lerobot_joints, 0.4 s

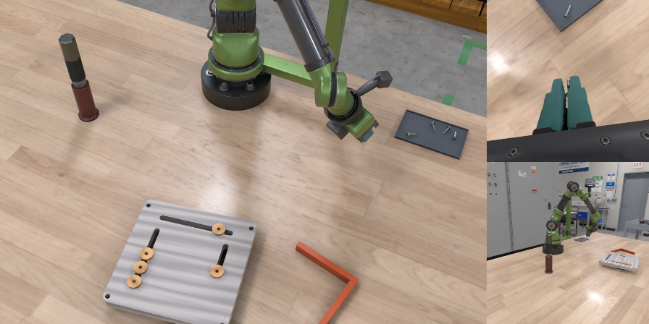R joints -28 22 30 120 15 56 48, 101 344 101, -48 26 -84, 47 88 1, 8. Camera 917 466 957, -57 -28 -77, -44 90 1
{"j1.pos": -28.2, "j2.pos": 21.9, "j3.pos": 30.1, "j4.pos": 119.6, "j5.pos": 15.1, "j6.pos": 56.5, "j7.pos": 47.8, "grip.pos": 9}

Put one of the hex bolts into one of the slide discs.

{"j1.pos": -27.6, "j2.pos": 17.3, "j3.pos": 21.8, "j4.pos": 114.9, "j5.pos": -5.3, "j6.pos": 63.3, "j7.pos": 49.8, "grip.pos": 1}
